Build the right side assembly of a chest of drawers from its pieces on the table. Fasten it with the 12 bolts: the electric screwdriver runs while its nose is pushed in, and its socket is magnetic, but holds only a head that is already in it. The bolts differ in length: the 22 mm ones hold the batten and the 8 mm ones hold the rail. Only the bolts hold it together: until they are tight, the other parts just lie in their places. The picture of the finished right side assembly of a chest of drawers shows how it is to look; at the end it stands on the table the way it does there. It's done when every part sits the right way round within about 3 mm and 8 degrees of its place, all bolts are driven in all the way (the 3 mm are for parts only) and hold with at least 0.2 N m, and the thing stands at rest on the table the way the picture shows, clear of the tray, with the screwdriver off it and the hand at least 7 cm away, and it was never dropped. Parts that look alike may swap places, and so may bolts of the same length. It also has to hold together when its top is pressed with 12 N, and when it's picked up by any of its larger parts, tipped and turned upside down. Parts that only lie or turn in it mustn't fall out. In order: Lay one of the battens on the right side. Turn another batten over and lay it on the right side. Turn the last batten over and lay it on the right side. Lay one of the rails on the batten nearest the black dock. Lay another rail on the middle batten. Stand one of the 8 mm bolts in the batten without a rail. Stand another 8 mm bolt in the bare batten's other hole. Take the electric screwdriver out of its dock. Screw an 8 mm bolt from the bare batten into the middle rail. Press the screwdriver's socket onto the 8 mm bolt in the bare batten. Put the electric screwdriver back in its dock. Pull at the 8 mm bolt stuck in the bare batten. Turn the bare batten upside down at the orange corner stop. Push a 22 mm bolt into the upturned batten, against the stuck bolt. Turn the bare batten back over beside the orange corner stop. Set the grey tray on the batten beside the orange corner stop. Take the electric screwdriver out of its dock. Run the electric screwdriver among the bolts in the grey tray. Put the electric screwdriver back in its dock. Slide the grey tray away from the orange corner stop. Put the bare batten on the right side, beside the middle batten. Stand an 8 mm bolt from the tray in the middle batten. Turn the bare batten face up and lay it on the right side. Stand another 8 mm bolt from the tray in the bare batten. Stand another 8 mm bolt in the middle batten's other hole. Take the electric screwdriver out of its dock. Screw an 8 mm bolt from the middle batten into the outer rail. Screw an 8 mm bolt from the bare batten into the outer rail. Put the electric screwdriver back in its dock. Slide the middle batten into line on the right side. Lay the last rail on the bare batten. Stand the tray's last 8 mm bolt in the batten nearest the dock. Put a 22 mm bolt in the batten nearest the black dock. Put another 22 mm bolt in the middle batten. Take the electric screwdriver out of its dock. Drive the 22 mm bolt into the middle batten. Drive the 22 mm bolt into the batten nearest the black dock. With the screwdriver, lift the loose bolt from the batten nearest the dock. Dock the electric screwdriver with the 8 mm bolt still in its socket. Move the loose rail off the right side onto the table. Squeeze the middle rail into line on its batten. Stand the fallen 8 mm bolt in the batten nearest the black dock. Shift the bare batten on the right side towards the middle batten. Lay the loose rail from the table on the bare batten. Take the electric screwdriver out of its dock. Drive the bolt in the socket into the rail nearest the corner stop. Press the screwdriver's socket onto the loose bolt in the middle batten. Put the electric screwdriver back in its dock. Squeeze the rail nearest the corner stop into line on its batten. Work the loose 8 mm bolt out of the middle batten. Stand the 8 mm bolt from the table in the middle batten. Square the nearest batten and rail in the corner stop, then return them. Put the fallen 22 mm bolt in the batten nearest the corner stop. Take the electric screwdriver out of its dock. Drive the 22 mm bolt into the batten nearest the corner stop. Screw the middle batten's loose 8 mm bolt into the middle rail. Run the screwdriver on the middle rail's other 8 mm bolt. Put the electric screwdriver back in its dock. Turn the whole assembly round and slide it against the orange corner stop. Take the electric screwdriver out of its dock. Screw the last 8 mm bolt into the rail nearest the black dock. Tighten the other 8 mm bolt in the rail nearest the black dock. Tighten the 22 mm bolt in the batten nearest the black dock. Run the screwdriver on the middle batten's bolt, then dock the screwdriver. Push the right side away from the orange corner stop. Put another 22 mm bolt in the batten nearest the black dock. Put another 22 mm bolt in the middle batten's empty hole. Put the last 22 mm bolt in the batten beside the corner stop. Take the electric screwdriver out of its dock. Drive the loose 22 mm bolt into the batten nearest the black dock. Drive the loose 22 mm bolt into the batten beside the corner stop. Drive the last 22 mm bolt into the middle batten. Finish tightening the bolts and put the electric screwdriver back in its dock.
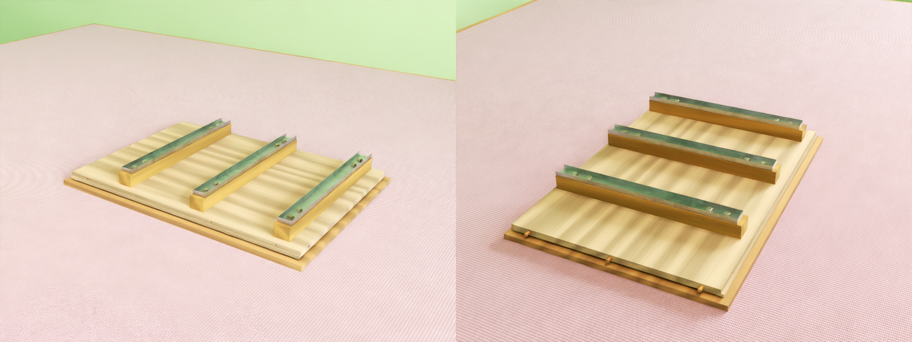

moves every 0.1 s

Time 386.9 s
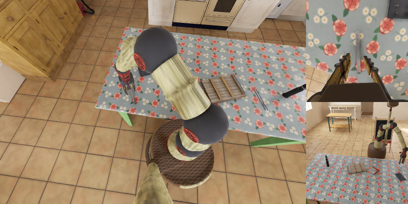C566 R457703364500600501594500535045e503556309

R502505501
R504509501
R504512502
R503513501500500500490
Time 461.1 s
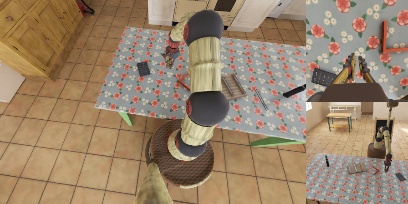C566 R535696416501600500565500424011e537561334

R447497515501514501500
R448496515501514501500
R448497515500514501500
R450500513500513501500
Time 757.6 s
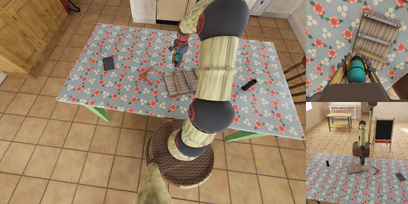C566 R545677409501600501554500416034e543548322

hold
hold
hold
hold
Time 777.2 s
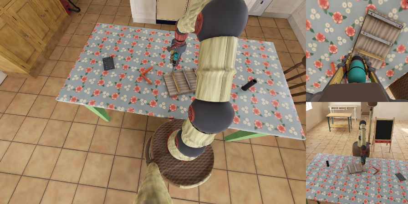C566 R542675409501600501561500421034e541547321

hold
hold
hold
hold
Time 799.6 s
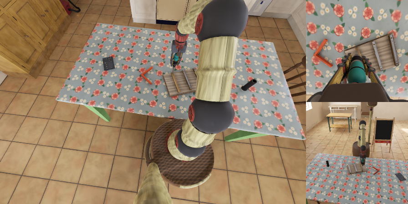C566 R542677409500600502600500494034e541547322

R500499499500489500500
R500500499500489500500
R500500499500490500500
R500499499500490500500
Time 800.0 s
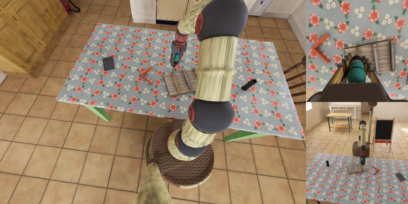C566 R542677410500600502600500510034e542547322

R500499499500491500500
R500499499500492500500
R500499499500494500500
R500500499500496500500
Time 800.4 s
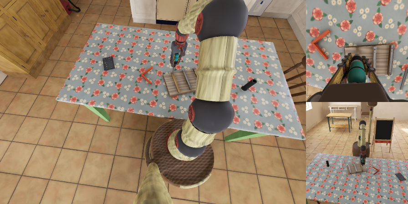C566 R542677410500600502598499522034e542547322

R500500499500498500500
hold
hold
hold
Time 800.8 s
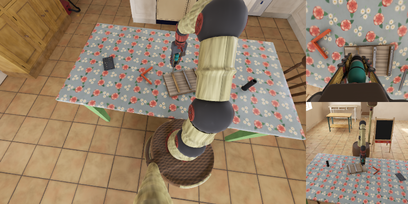C566 R542677410500600502597499524034e542547322

hold
hold
hold
hold
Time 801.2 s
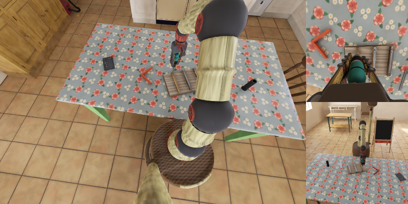C566 R542677410500600502597499524034e542547322

hold
hold
hold
hold
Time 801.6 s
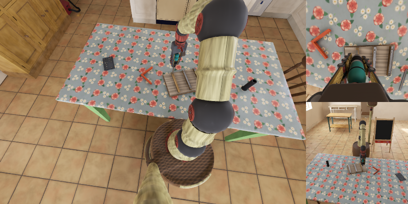C566 R542677410500600502597499524034e542547322

hold
hold
hold
hold
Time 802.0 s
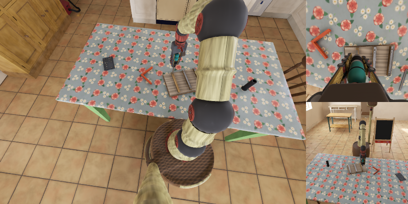C566 R542677410500600502597499524034e542547322

hold
hold
hold
hold
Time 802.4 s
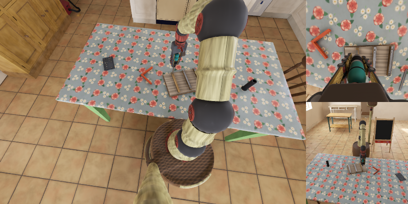C566 R542677410500600502597499524034e542547322

hold
hold
hold
hold
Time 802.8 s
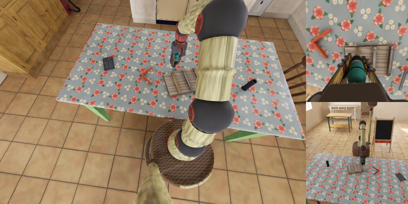C566 R542677410500600502597499524034e542547322

hold
hold
hold
hold
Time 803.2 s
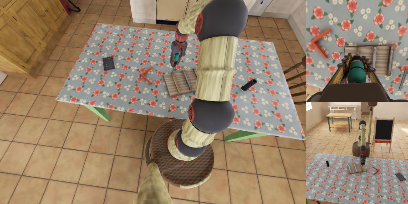C566 R542677410500600502597499524034e542547322

hold
hold
hold
hold
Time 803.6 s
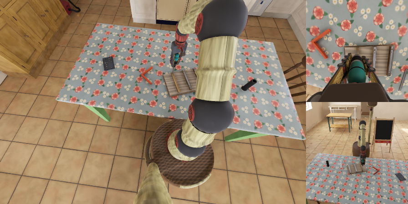C566 R542677410500600502597499524034e542547322

hold
hold
hold
hold
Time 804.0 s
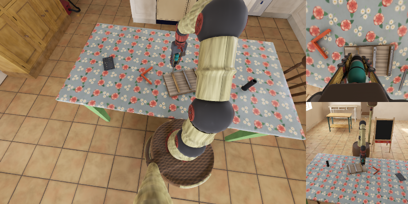C566 R542677410500600502597499524034e542547322

hold
hold
hold
hold
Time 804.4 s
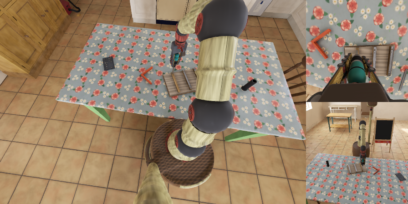C566 R542677410500600502597499524034e542547322

hold
hold
hold
hold
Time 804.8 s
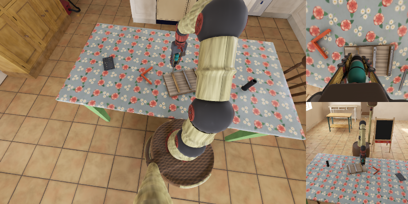C566 R542677410500600502597499524034e542547322

hold
hold
R500499499
hold
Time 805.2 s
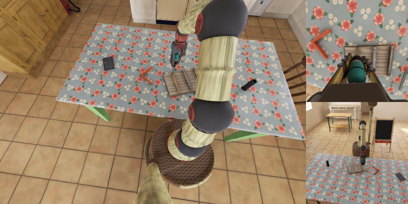C566 R542677410500600502597499524034e542547322

hold
R501499499
hold
hold
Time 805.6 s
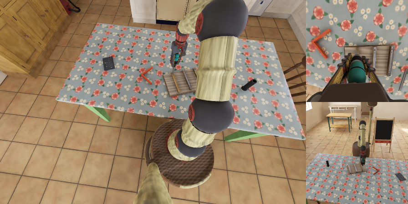C566 R542677410500600502597500524034e542547322

R501499499
hold
hold
hold
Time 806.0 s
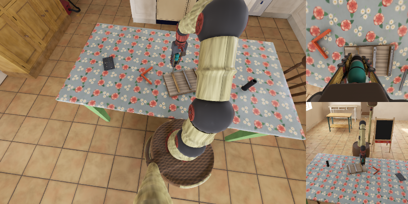C566 R542677410500600502597500524034e542547322

hold
hold
hold
hold
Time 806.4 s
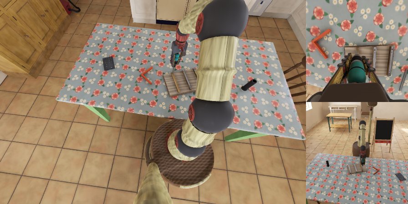C566 R542677410499600502597500523034e542547322

hold
R501500499
hold
hold
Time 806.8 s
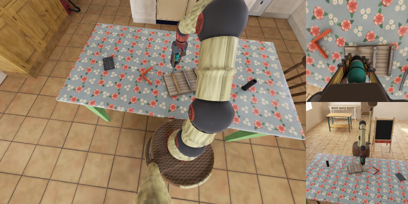C566 R542677410499600502597500523034e542547322

hold
hold
hold
R502499499
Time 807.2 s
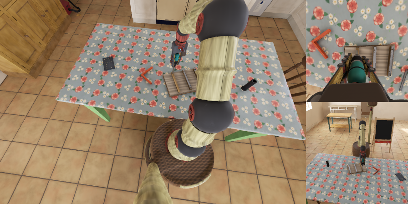C566 R542677410499600502597500523034e542547323

hold
hold
hold
hold
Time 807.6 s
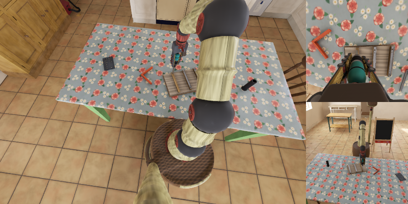C566 R543677410499600502597501523034e542547322

hold
hold
hold
hold
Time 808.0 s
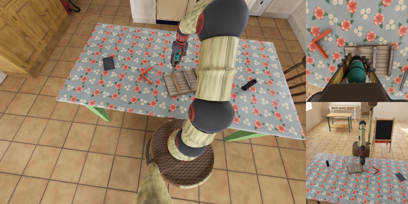C566 R543677410499600502597501523034e542547322

hold
hold
hold
hold
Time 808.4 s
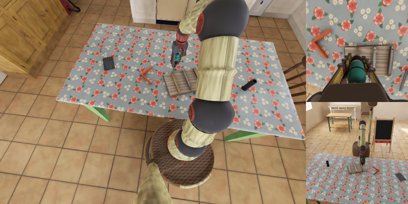C566 R543677410499600502597501523034e542547322

hold
hold
hold
hold
